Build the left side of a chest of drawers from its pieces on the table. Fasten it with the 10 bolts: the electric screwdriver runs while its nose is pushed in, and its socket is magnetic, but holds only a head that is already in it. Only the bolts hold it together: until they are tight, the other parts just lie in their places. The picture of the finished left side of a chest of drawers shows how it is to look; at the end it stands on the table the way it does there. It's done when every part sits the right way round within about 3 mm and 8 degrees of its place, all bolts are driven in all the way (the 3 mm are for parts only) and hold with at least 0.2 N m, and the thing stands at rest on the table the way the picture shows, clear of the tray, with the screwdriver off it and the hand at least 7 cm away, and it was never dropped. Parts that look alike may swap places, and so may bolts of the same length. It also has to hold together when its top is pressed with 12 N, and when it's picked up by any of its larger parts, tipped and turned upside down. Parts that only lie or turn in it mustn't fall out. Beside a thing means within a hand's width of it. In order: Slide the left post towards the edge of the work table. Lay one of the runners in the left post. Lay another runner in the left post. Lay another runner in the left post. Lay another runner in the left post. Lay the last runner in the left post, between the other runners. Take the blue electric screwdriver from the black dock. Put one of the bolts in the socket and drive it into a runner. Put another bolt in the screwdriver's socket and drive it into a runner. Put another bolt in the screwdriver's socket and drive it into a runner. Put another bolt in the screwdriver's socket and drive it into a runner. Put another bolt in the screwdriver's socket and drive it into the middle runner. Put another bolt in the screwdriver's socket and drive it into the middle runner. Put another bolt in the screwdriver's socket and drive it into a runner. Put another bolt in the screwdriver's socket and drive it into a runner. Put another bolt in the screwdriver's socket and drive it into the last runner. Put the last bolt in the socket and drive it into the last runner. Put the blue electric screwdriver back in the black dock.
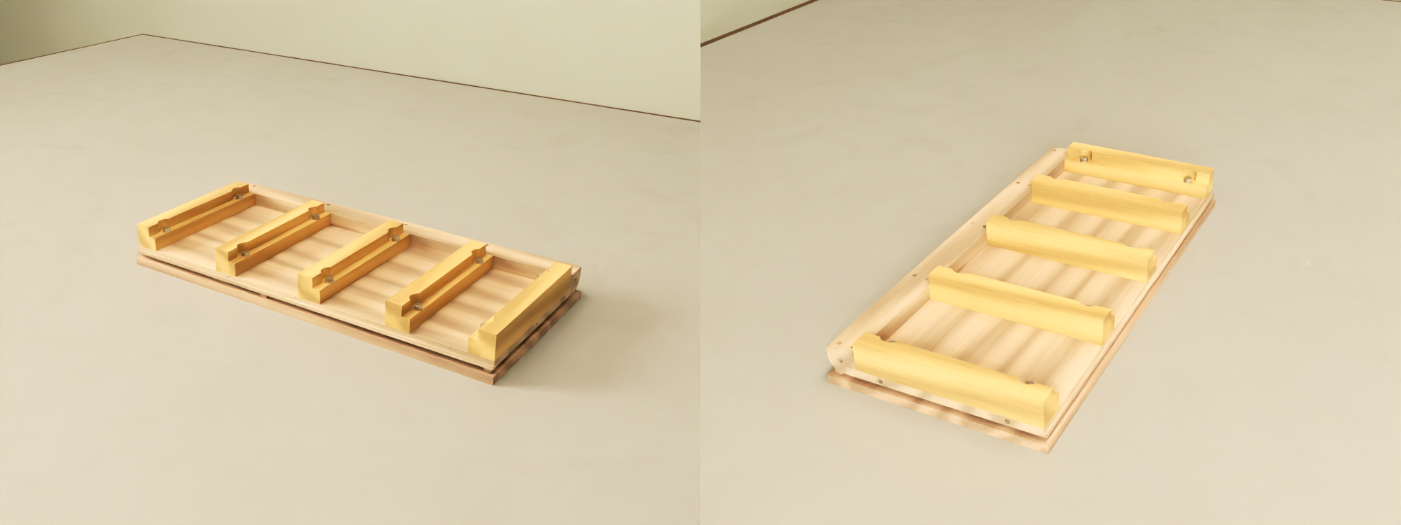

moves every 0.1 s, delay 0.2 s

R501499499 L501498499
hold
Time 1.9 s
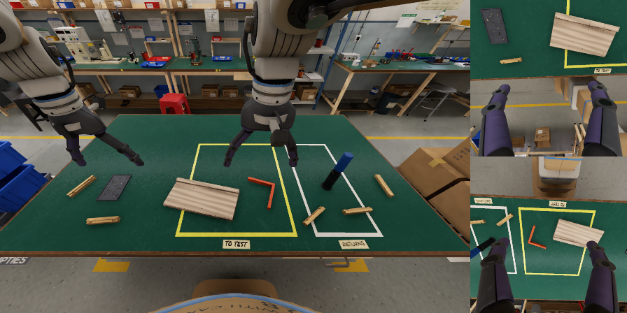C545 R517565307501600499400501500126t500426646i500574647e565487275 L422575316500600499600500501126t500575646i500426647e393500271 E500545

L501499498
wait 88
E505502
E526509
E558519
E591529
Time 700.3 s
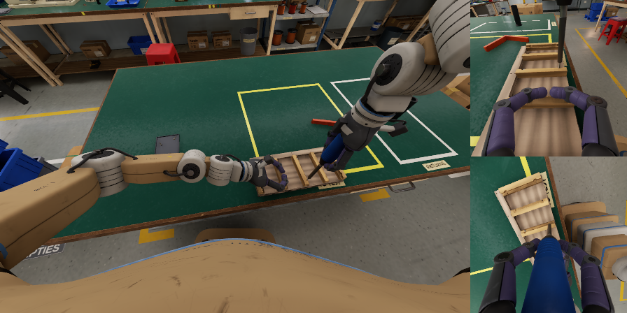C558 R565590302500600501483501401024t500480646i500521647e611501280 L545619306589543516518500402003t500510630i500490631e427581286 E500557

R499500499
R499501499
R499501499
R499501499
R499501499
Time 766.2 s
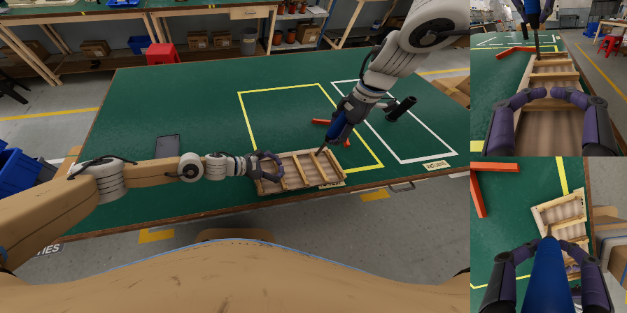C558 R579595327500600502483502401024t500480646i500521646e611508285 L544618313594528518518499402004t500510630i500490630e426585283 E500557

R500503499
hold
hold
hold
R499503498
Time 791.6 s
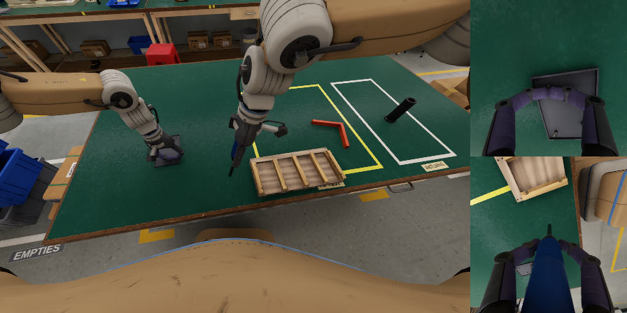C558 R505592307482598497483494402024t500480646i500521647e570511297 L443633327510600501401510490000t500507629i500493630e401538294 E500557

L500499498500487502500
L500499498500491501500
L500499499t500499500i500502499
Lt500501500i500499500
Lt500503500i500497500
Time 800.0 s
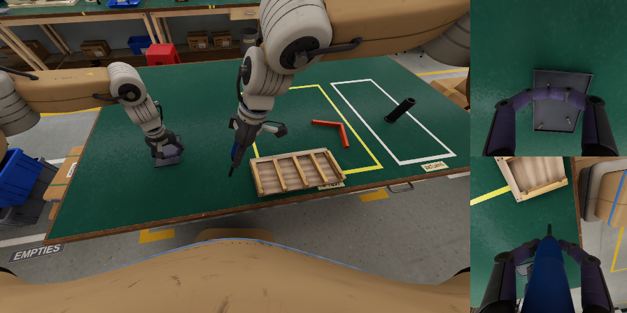C558 R505593307482598497483494402024t500480646i500521647e570511297 L443630328500600501405500469000t500507629i500493630e405540296 E500557

R501496500 L509498491500490501500e506494503
R501496500501500500500 L512498489500487500500e507492503
R502496500 L513497487500485500500e508493503
R501496499 L515496487500483500500e509494503
L514499485499482500500
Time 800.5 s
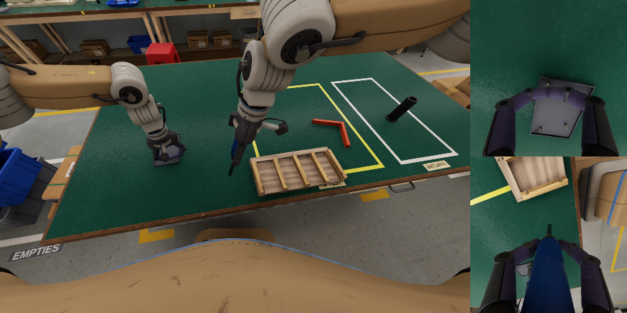C558 R505592307482598498483495402024t500480646i500521647e569510297 L447629324500600501412500453000t500507629i500493630e407536297 E500557

L515497486499482500500e508501503
L516497487500483500500
L517498487500482500500e510501503
L516499487500482500500e512498504
L515498487500483500500
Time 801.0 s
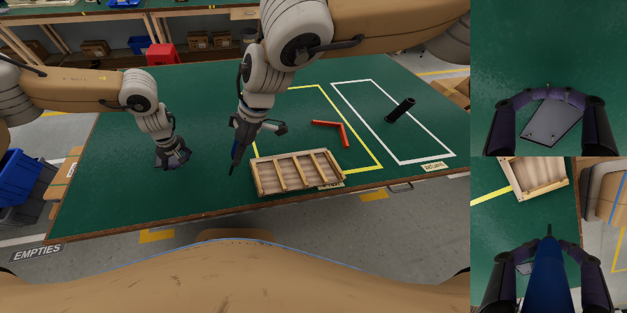C558 R505592307482598498483495402024t500480646i500521647e569510297 L455629318499600500432500427000t500507629i500493630e411536298 E500557

L515498486500483500500
L514498486500483499500e509502502
L514498486499483499500
L514498487500484498500
L513499489500486495500
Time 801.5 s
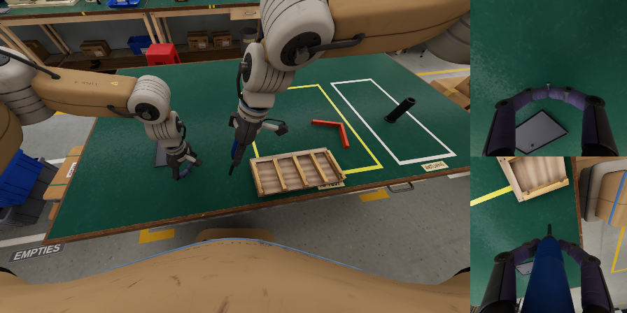C558 R505593307482598498483495402024t500480646i500521647e569511297 L463630311500600500460500408000t500507629i500493630e416538300 E500557

L512499493501489492500
L511499495501492489500
L512499496502494486500
L511499497502496485500
L511499497501496485500
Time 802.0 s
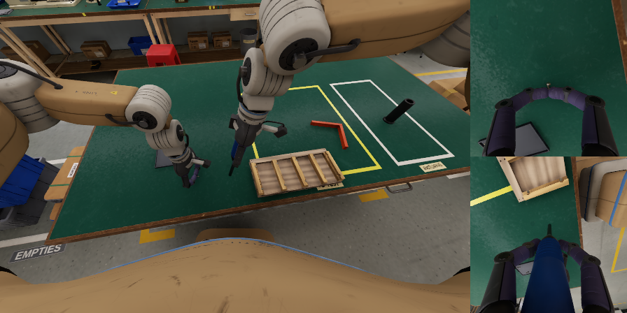C558 R505593307482598498483495402024t500480646i500521647e569511297 L470630307514599502481504402000t500507629i500493630e409542297 E500557

L512499498501495484500
L512500498501496484500
L511500498501496484500
L511500498501496484500
L511500498501496484500
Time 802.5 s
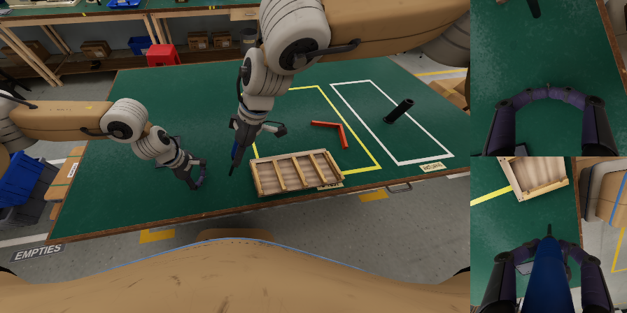C558 R505593307482598498483495402024t500480646i500521647e569511297 L477630307540591506491511401000t500507629i500493630e396551290 E500557

L511500498501496484500
L512501498500496484500
L512501498500497484500
L512501498500497484500
L512501498500497484500
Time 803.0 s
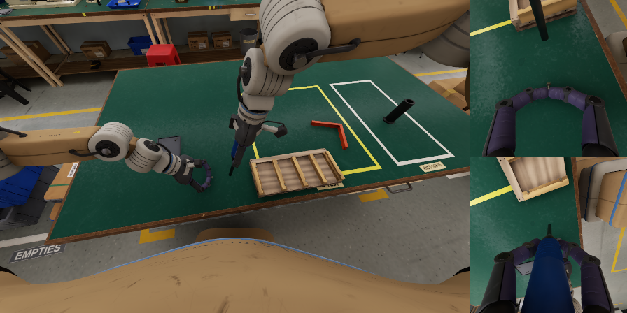C558 R505593307482598498483495402024t500480646i500521647e570511297 L483631307564576511502512401000t500507629i500494630e388561280 E500557

L512501498499497484500
L512501497499497484500
L512501498499497484500
L513501498499497483500e502521491
L513500498499497484500t500497498
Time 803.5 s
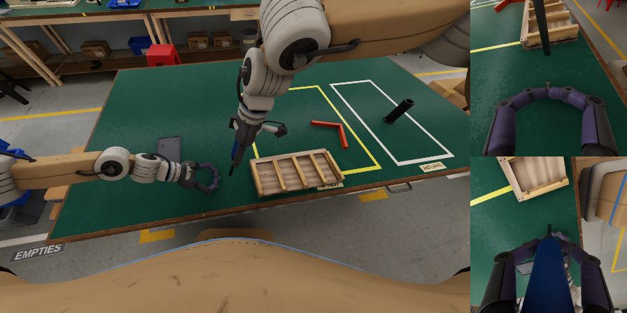C558 R505593307482598498483495402024t500480646i500521647e570511297 L490631306583554514511508401000t500507629i500494630e386571273 E500557

L513500498499498485500
L513500498499499484500
L511501498499499486500
L509501499499498490500
L507501499499499493500
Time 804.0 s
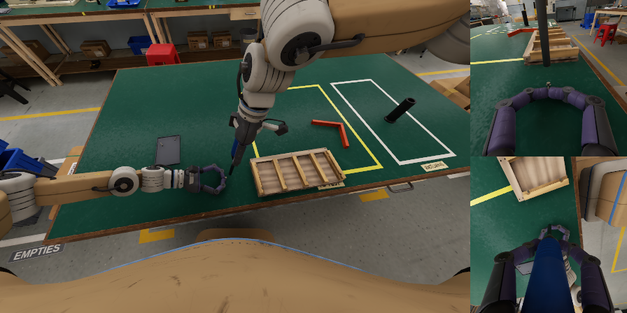C558 R505592307482598498483495402024t500480646i500521647e570510297 L497630306595528515516502401000t500507629i500494630e390580268 E500557

L506501499
L503501499500499499500
L502500499
hold
hold
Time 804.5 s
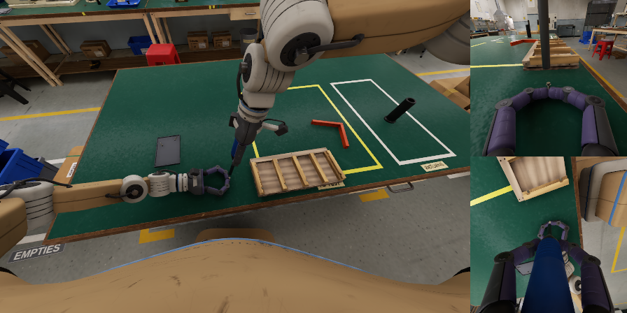C558 R505592307482598498483495402024t500480646i500521647e570510297 L499631306597520517517499402000t500507629i500494630e393583267 E500557

hold
L501499499
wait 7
Li500503499
hold
Li500504499
Lt500496497
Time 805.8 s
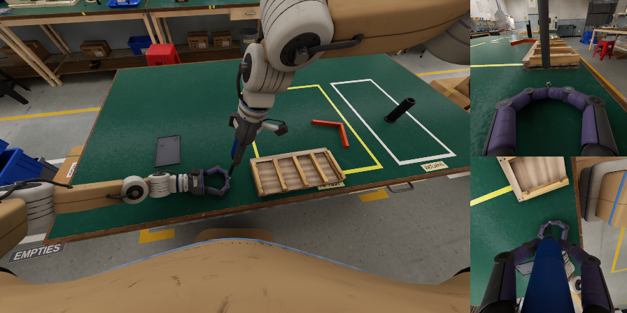C558 R505592307482598498483495402024t500480646i500521647e570510297 L499631306597520517517499402000t500507629i500494630e393583267 E500557

Lt500497498i500503499
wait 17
R502500498
R503504497
R502508498 L501499499
R501510499
R500508499
R500504498
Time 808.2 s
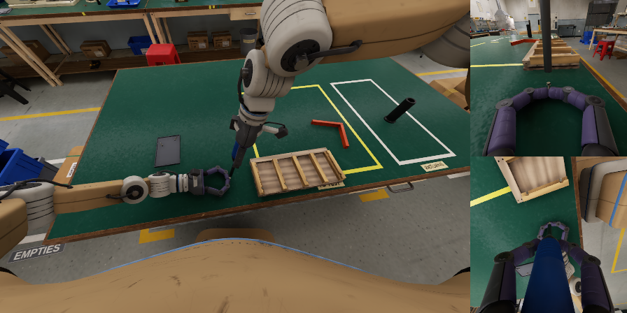C558 R505595307482598498483495402024t500480646i500521647e570513298 L499631306597520517517499402000t500507629i500494630e393583267 E500557

R500501498
hold
R501499499
R501500499
hold
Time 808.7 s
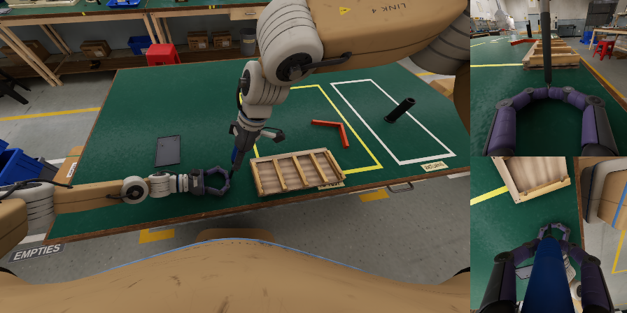C558 R505598307482598498483495402024t500480646i500521647e569514298 L499631306597520517517499402000t500507629i500494630e393583267 E500557

R500499499
R500499499
R501500498
R501501498 L501498499
R501501499
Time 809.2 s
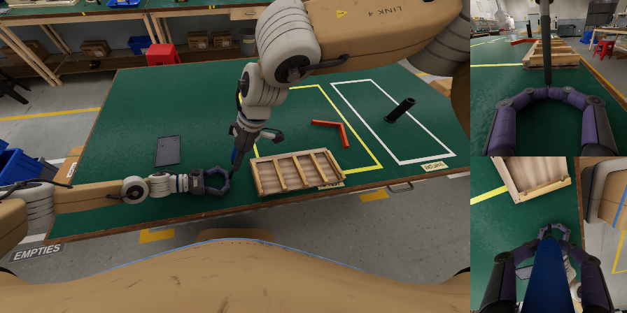C558 R504598307482598498483495402024t500480646i500521647e569515299 L499631306597520517517499402000t500507629i500494630e393583267 E500557

R500502499
R500504498 L501498499
R500504498
R500504499 Lt500496497
Li500504498
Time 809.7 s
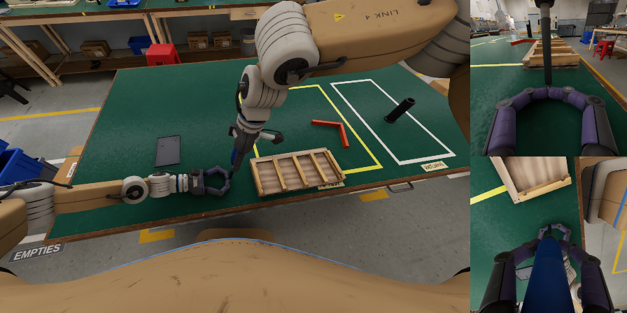C558 R504600307482598498483495402024t500480646i500521646e569516299 L499631306597520517517499402000t500507629i500494630e393583267 E500557

hold
hold
hold
R501499498
R502495498
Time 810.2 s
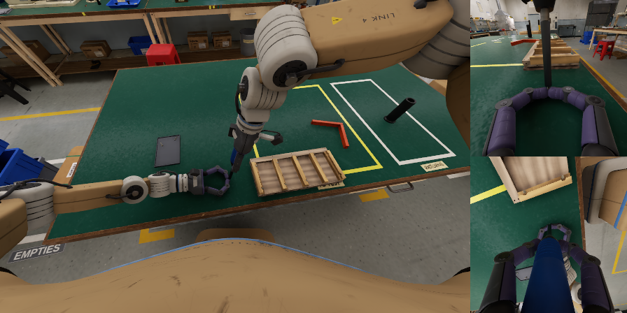C558 R504600307482598498483495402024t500480646i500521646e568516299 L499631306597520517517499402000t500507629i500493630e393583267 E500557

R503492499
R503490500
R503486500
R503485499
R502485499
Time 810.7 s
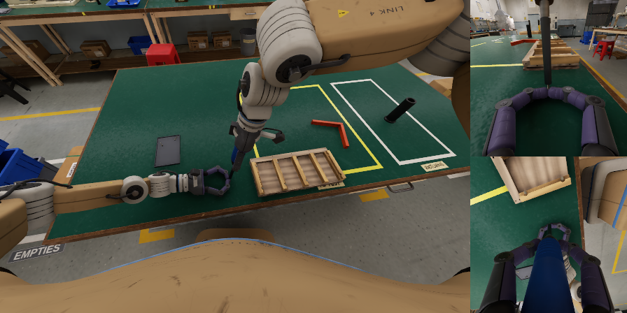C558 R505597307482598498483495402024t500480646i500521647e570513298 L499631306597520517517499402000t500507629i500493630e393583267 E500557

R500486500 Lt500498500i500504498
R499491500
R502501498
Lt500498499i500505497
R502500499
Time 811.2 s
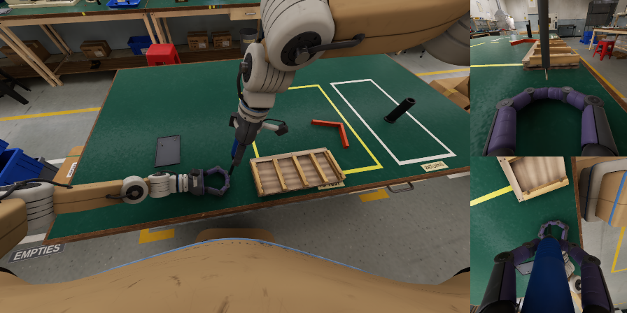C558 R505592307482598498483495402024t500480646i500521647e570511297 L499631306597520517517499402000t500505629i500495630e393583267 E500557

hold
hold
hold
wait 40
R502495498
R503492498 L500498499t500499499i500504498
